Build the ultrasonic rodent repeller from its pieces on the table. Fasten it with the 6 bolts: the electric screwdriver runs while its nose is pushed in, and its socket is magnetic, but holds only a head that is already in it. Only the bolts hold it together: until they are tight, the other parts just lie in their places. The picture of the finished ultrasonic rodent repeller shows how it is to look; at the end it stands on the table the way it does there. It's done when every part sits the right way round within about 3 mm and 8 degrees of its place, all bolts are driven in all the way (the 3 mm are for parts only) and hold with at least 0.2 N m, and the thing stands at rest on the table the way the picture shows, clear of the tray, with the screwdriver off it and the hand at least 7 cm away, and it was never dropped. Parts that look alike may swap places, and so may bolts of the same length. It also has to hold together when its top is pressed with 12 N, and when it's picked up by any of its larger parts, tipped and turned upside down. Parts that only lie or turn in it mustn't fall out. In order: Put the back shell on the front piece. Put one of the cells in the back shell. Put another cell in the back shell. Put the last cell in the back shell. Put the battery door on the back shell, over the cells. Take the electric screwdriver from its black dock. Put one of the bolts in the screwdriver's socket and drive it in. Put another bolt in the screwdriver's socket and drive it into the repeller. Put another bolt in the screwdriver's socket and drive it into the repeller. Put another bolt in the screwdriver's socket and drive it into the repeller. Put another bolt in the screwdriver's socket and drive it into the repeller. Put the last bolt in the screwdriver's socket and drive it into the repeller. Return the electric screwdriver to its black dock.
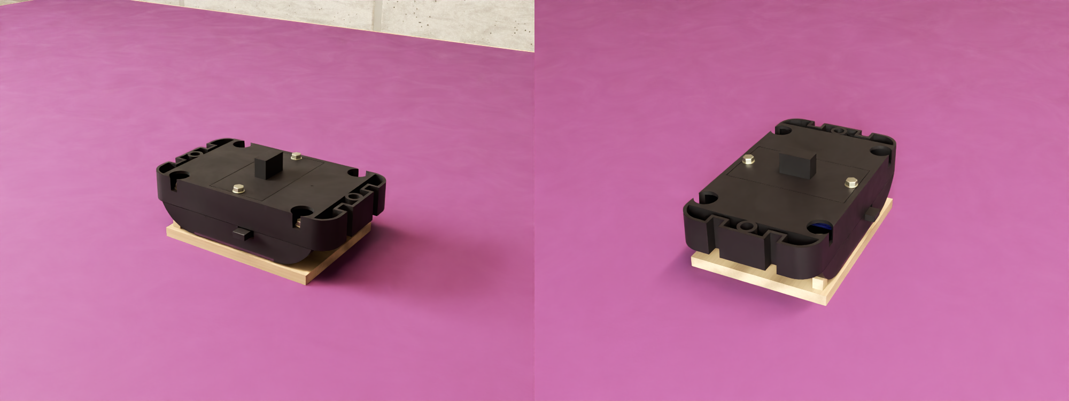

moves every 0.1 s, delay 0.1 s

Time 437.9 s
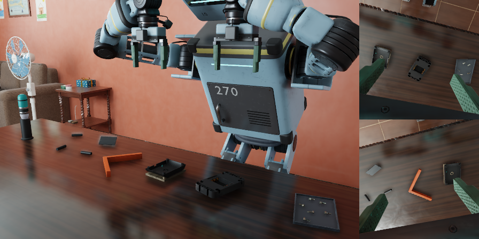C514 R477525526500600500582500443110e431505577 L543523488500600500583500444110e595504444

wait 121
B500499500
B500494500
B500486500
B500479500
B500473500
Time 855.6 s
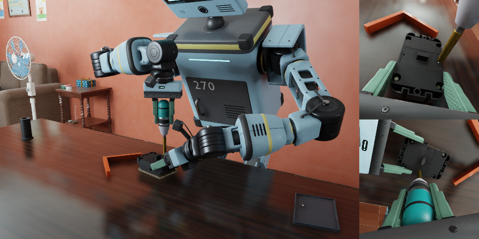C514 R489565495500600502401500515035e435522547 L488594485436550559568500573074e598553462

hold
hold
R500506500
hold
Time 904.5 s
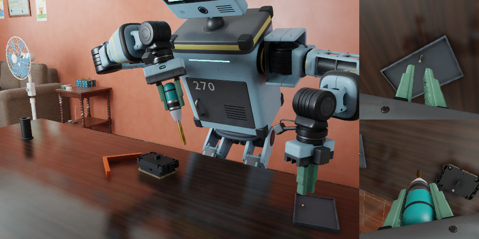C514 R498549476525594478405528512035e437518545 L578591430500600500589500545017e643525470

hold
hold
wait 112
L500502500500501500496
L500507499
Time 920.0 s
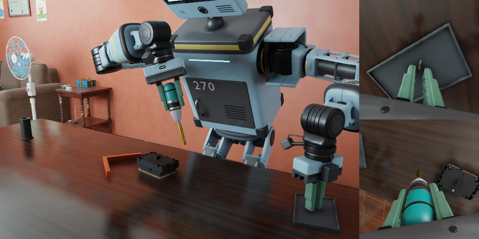C514 R498549476525594478405528512035e437518545 L582599427500600500590500543015e643526471

L499498501500477500500
L499499501500470500500
L499498501500466500500
L499498502500466500500
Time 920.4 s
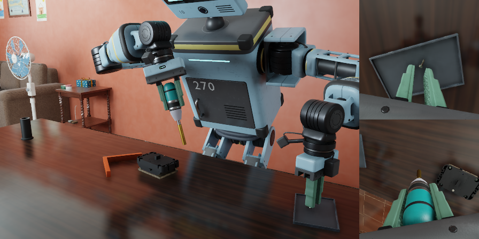C514 R498549476525594478405528512035e437518545 L582597427500600500572500569017e643526471

L500498502500466500500
L500498502500466500500e500497500
L499498502500466500500
L499498502500466500500
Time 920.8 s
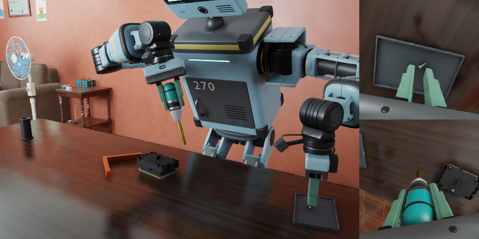C514 R498549476525594478405528512035e437518545 L581596428500600500529500596017e643526471

L500499502500466500500
L500498502500466500500
L499498502500466500500
L499498502500465500500
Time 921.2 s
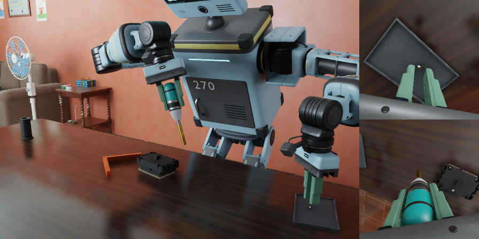C514 R498549476525594478405528512035e437518545 L581595428500600500479500598017e644526471

L499499502500465500500
L499499501500466500500
L499498501500466500500e500497499
L499498502500466500500
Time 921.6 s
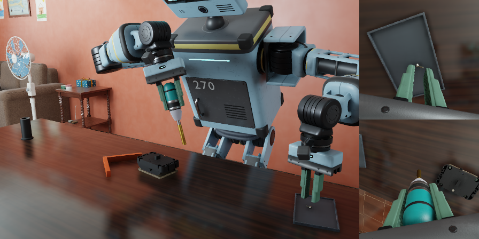C514 R498549476525594478405528512035e437518545 L581595429500600500433500574017e644526471

L499497502500466500500
L500497502500466500500
L500498502500466500500
L499499502500466500500
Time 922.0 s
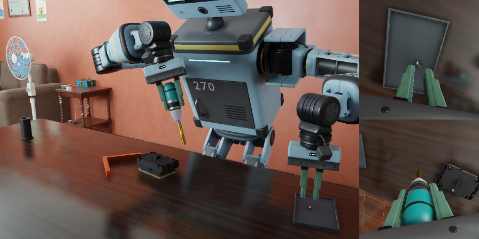C514 R498549476525594478405528512035e437518545 L581594430500600499405500532017e644525471

L499499502500466500500
L499498502500466500500
L500498501500471500500
L500499501500478500500
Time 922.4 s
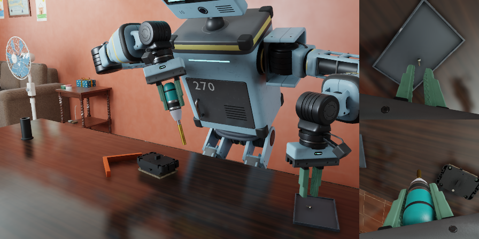C514 R498549476525594478405528512035e437518545 L580593431500600499402500482017e645526472

L500499501500486500500
L500499501500491500500
L500500500500495500500
hold
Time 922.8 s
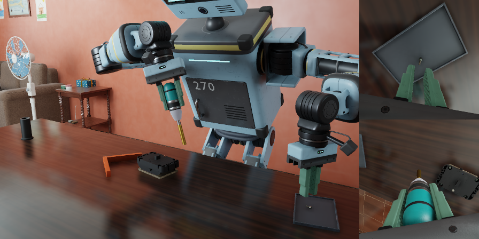C514 R498549476525594478405528512035e437518545 L580593431500600499409500458017e645526472

hold
hold
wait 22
L500501501500500500493
L499504501
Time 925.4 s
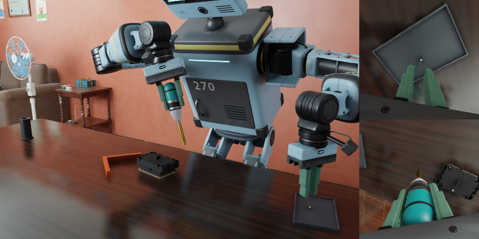C514 R498549476525594478405528512035e437518545 L580593431500600499410500457017e645526472

L499509500e498499498
L499513500500501500500
L499514501
L500512501
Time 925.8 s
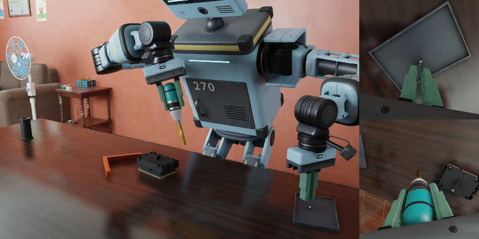C514 R498549476525594478405528512035e437518545 L580596431500600499410500457009e644526471

L500509500
L500506500
L500504500
L500502500
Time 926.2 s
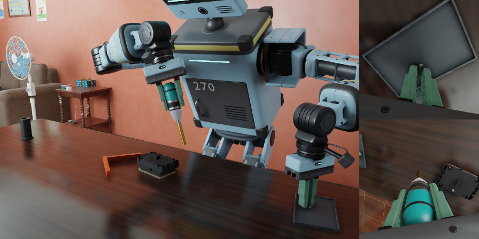C514 R498549476525594478405528512035e437518545 L580600432500600499409500458009e643527471

L500502500
hold
hold
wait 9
L501501500500500500491
